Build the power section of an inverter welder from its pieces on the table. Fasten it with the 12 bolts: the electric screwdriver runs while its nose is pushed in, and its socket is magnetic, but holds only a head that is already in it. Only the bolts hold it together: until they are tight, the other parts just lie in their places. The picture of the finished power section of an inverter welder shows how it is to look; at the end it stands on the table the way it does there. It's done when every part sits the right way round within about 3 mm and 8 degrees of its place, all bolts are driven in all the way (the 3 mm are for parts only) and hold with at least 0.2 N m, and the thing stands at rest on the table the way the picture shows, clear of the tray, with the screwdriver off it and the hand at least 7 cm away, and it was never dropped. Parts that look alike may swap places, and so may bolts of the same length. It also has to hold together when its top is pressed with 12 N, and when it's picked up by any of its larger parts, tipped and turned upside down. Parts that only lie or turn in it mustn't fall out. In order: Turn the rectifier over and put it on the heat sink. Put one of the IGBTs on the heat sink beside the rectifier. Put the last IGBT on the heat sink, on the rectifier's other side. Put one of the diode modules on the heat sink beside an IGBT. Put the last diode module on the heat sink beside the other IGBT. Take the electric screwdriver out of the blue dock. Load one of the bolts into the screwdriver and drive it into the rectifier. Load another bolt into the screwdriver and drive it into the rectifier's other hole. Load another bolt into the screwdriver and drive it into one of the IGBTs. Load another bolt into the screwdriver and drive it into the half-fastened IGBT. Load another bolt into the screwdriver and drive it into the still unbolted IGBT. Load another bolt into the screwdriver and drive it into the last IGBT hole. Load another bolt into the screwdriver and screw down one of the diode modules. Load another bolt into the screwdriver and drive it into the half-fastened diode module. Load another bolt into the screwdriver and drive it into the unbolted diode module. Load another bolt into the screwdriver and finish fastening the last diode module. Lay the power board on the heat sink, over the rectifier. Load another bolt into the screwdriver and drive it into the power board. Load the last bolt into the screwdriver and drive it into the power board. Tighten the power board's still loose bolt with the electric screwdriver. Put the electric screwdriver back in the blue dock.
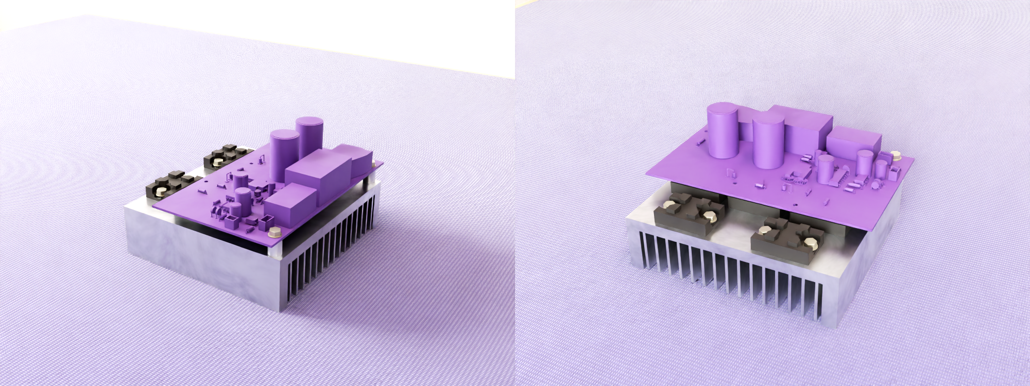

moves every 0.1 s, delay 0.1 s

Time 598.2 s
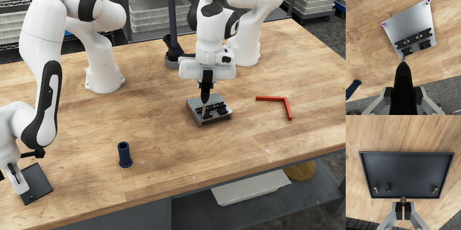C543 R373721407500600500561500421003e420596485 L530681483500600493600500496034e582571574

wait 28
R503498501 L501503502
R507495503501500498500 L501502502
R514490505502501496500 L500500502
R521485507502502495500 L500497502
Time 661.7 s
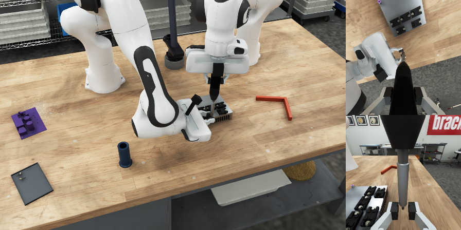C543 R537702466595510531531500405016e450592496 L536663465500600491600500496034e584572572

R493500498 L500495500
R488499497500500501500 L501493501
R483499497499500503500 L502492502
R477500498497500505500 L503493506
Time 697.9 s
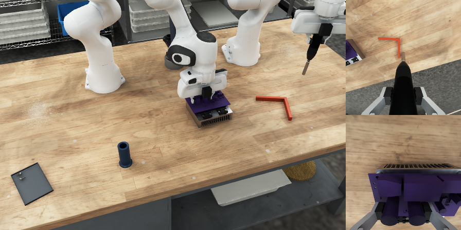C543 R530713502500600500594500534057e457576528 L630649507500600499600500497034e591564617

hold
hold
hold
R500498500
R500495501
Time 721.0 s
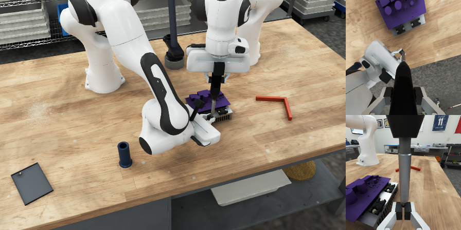C543 R537702466581510558559500419003e448600489 L536662465500600491600500496034e584571572

L499507500
L499507501
L500506501
hold
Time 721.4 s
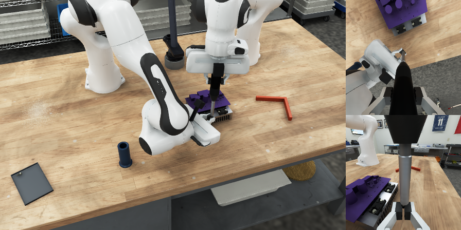C543 R537703466581510558558500419003e448600489 L536663465499600491600500496034e584572571

hold
L500504501
L501502501
L500500501
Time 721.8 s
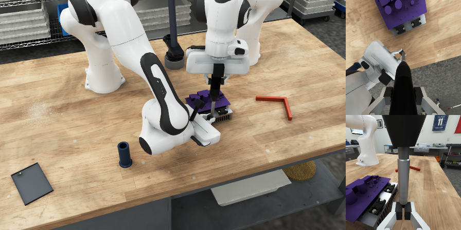C543 R537702466581510558558500419004e448600489 L536663465500600491600500496034e584572571

L500499501
hold
L500501500
hold
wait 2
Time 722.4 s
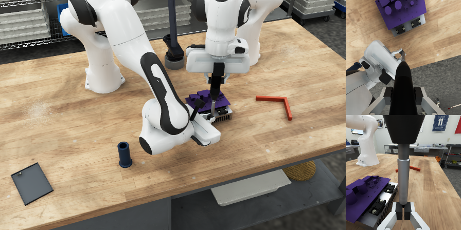C543 R537702466581510558559500419002e448600489 L536662465500600491600500496034e584572572

hold
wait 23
R500499500500500500513
hold
hold
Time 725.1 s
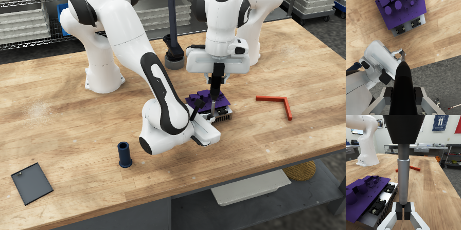C543 R537702466581510558559500419006e448600489 L536662465500600491600500496034e584572572

hold
hold
hold
R499501500
R498501499 L500497500
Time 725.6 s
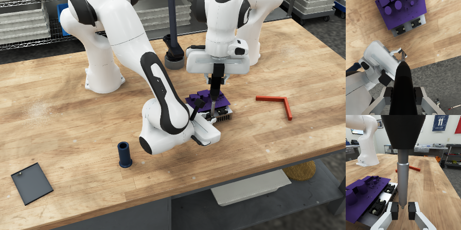C543 R537702466581510558559500419015e448600489 L536663465500600492600500496034e584572571

R494500496 L500495501
R490498494 L499492501
R485496492499500501500 L498490503
R480495490498500502500 L496489507
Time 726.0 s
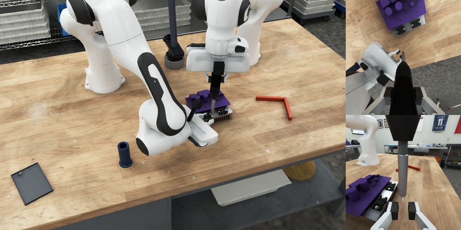C543 R533701464581511558559500419015e446599489 L536660466500600491600500496034e584571573

R474493488497500504500 L493489514
R468492488496499506500 L489491523
R464490489495499507497 L485492531
R460489490495499508507 L483496537
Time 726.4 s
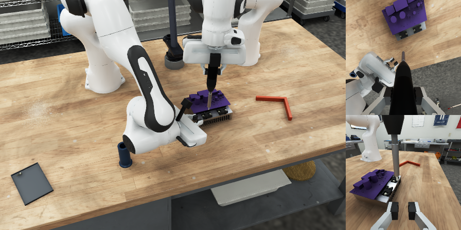C543 R520698459579520558559500419015e442593492 L532657474499600491600500496034e583568580

R456489489495499510500 L482499541
R453489488494499511497 L481501544
R451490486493499511500 L480504545
R449491486493498511500 L482507543
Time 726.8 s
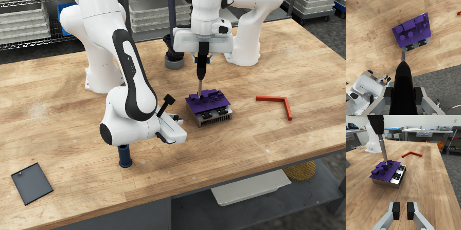C543 R501694454575536556559502419009e436584499 L524657492500600491600500496034e582565593

R448492487493498511500 L483511539
R449494487493498511500 L484514532
R449496487493499512500 L487517525
R449498488493499512500 L492519517
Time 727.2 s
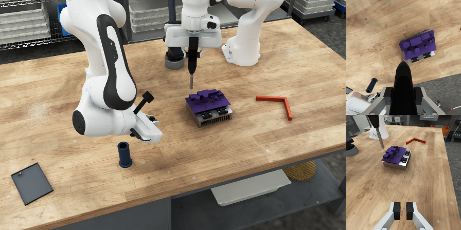C543 R482691449568550553560503420009e432580504 L518662505500600491600500496034e582565598

R448498488492498512500 L496518510
R448499487493498512500 L498517504
R447501486493499512500 L499514500
R447503486493499512500 L500510499
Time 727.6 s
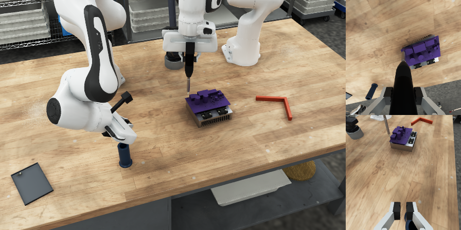C543 R458691443557568547560505420009e426575509 L516671509500600492600500496034e581565596

R448504486493498512500 L500507500
R448504487493498512500 L500504501
R446505487493499512500 L500502500
R446507486493499512500
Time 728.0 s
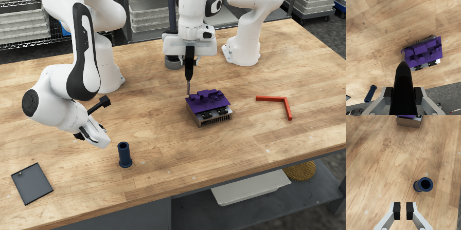C543 R436692438544580540561507421009e423575510 L516673509500600491600500496034e580565594

R448510485493499512500
R449511485493498512500
R449512485493499512500
R450514486493499512500
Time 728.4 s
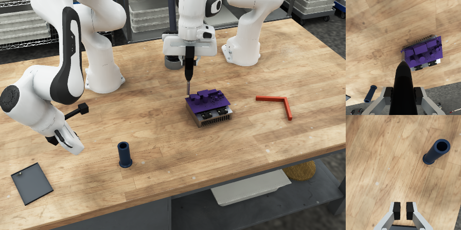C543 R417696432531589534561509421009e421576508 L516673509500600491600500496034e580565594

R451516487493499511500
R452517486493498511500
R451518486493499512500
R451519487493499512500
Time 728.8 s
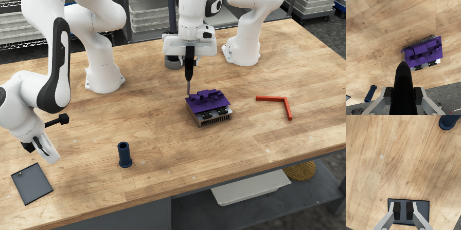C543 R394703426515596525560511421009e418580502 L516673509500600491600500496034e580565594

R451520487493499511500
R453522487493499511500
R456524488493499511500
R462524490494499509500
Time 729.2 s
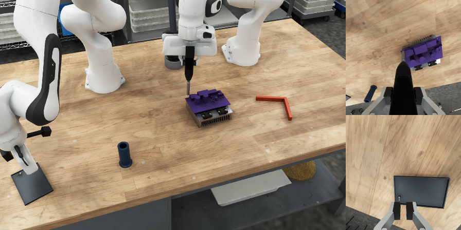C543 R374711421500599516559512421009e416586495 L516673509500600491600500496034e580565594

R471523491496499507500
R479520494497499505500
R488516496498499504500
R494511498
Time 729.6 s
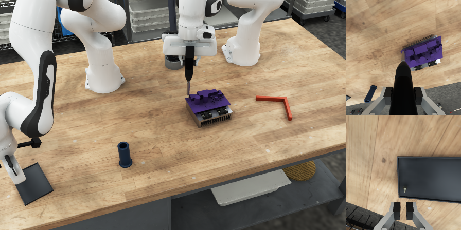C543 R365719418493599512559514421009e414592489 L516673509500600491600500496034e580565594

R499507499499500501500
hold
hold
hold
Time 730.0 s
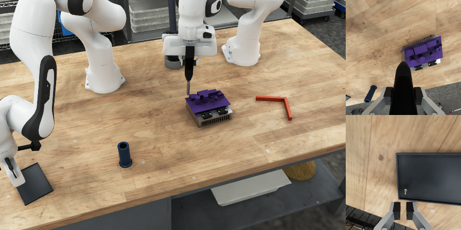C543 R365721418492599511559513421009e414593488 L516673509500600492600500496034e580565594

hold
hold
hold
hold
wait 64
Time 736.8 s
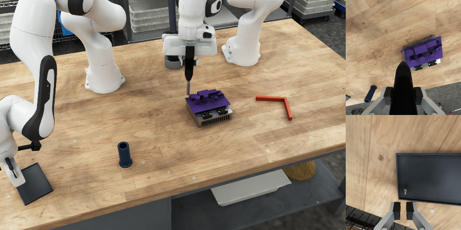C543 R365721418492599511559513421009e414593488 L516673509500600492600500496034e580565594

hold
hold
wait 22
R500501500
R500504500500502500500 L500500500
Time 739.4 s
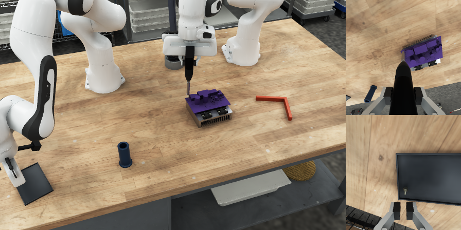C543 R365721418492599511559513421009e414593488 L516673509500600492600500496034e580565594

R499508500500503500500 L501501499
R499511500500505500500 L501502499
R500511500500505500500 L501503499
R500509499500503500500 L501503499
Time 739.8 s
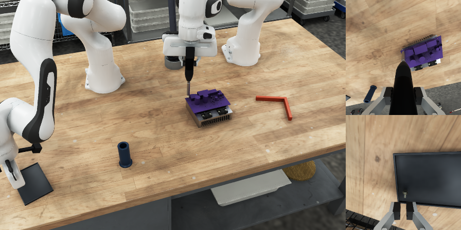C543 R364725418493599511555513417009e414596486 L516674508500600491600500496034e580565593

R500507500 L501503500
R499504500 L500503500
R500502499 L499503500
L499503500
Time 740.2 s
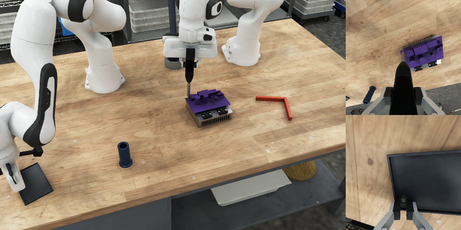C543 R364727418493599512554514417009e413597485 L516676508500600492600500496034e580566592

L499502500
R500500500 L500502500
R501501499
R501501498 L500500500
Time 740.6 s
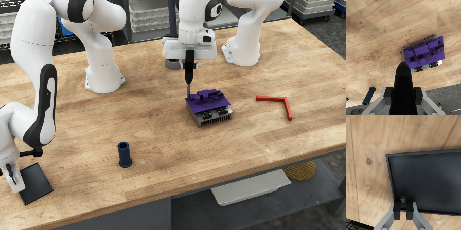C543 R364727418493599511554513417009e413597485 L516677508500600492600500496034e580566591

R501500498499501500500
R501500498497501499500
R501501498496501497500
R501502499494501496500
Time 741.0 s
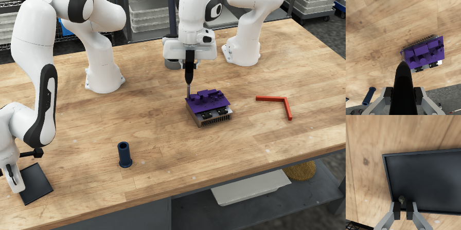C543 R365728417494599509553511416009e412597485 L516677508500600492600500496034e580566591

R501502498493501496500
R501502499494501496500
R502502499496501497500
hold
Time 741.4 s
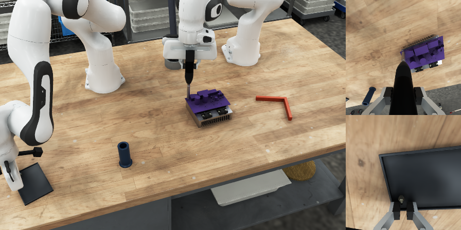C543 R365727417499600501552501414010e409596487 L516677508500600491600500496034e580566591

R502503499
hold
hold
hold
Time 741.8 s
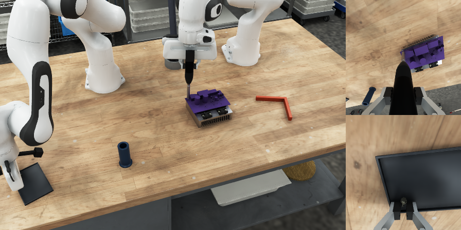C543 R365728417500600500551500414009e409596487 L516677508500600491600500496034e580566591

R500500500500500500497 L500501500
L500502500
R500500500500500500497 L500503500
L500505501
